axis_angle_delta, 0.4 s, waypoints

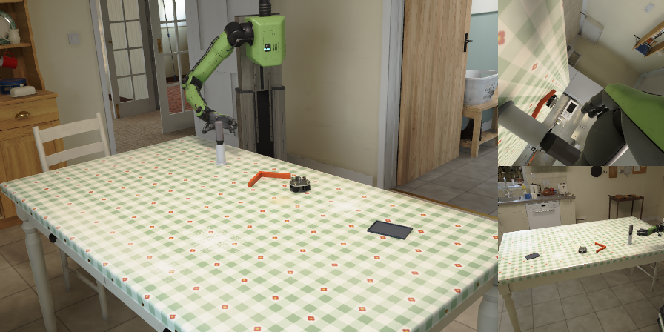R 476 -354 134, 93 -35 -7, 35 94 -5, 96, tips 15 -12 123, 21 104 125, 4 106 125, -13 107 121. Base. Camera 2622 -756 686, -92 23 -32, 25 97 -5

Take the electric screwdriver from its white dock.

position: 1.0 0.0 -0.1; rotation: 0.01 0.00 -1.00 2.6; thumb: 0.0 0.0 0.0; index: 0.0 0.2 0.0; middle: 0.0 0.0 0.0; ring: 0.0 0.0 0.0
base: 0.0 0.0 0.0
